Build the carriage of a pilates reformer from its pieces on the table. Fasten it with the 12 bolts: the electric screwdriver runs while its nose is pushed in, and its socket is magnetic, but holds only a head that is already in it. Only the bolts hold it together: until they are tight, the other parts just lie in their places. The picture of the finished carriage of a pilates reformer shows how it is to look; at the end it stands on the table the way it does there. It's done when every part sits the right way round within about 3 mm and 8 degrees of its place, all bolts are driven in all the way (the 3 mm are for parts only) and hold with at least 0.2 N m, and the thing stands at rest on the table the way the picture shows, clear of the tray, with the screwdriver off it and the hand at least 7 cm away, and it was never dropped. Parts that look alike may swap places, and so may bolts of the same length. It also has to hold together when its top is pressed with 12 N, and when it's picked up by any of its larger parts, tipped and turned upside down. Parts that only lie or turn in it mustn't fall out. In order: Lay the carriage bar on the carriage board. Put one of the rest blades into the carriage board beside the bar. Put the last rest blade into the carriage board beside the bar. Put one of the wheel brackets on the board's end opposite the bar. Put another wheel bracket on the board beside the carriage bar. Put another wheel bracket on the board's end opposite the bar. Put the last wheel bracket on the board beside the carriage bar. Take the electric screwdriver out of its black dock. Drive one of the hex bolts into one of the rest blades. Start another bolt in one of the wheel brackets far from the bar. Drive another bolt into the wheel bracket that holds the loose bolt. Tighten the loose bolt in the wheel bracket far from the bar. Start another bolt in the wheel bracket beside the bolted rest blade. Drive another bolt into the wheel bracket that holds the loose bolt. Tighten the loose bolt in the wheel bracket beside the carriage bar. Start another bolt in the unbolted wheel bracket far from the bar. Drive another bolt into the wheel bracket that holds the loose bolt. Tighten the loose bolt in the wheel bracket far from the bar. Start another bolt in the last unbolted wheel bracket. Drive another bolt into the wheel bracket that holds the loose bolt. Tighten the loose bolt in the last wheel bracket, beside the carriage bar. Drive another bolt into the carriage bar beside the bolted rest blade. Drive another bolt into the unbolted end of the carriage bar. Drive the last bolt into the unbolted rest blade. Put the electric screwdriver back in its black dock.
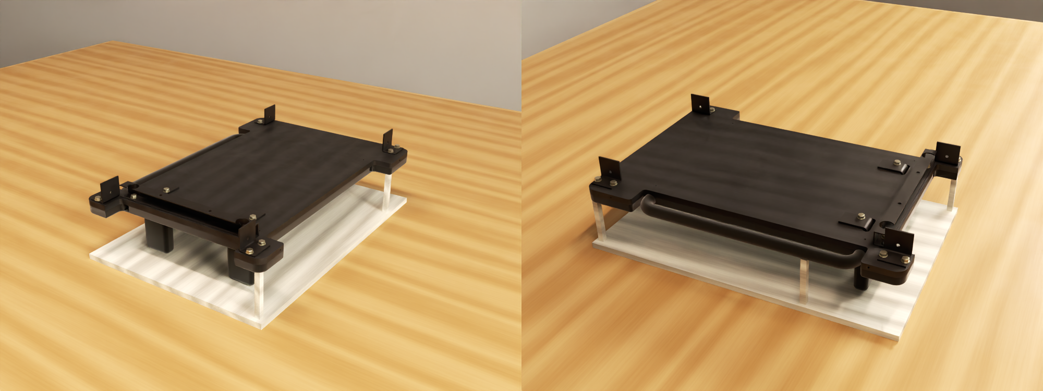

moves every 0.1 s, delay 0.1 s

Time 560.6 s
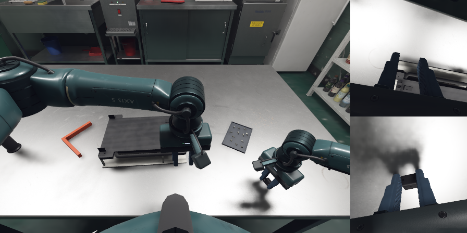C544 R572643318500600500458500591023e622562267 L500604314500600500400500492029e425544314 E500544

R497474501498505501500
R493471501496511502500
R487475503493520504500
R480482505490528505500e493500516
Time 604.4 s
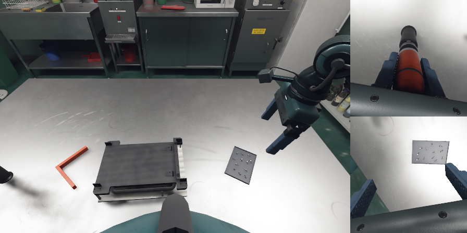C544 R555588327483598504525500597110e620551276 L331614327500600500600500501034e365547262 E500544

L499483500
L500481501
L500476500
L500470500
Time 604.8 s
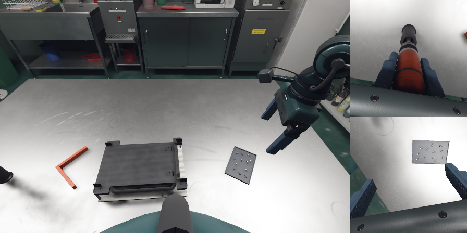C544 R555588327483598504525500597110e620551276 L331608327500600500600500501034e364546261 E500544

L500467499
L501465500
L501465500
L501466501
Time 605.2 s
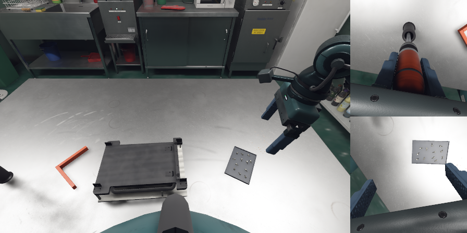C544 R555588327483598504525500597110e620551276 L330593327500600500600500501034e364543261 E500544

L501472501
L500478500
L500486499
hold
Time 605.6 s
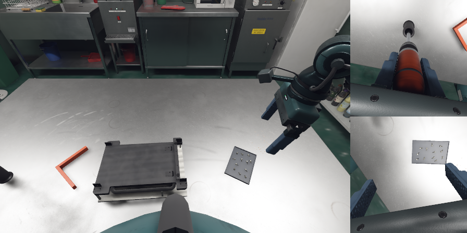C544 R555588327483598504525500597110e620551276 L330582327499600500600501501034e365540262 E500544

hold
hold
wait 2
B500497500
B500492500
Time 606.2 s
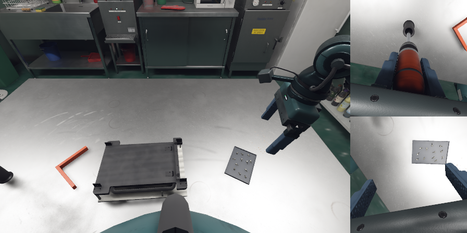C544 R555588327483598504525500597110e620551276 L331582327500600500600500501034e365540262 E500544

B500485500
B499479500
B499474500
B499470500
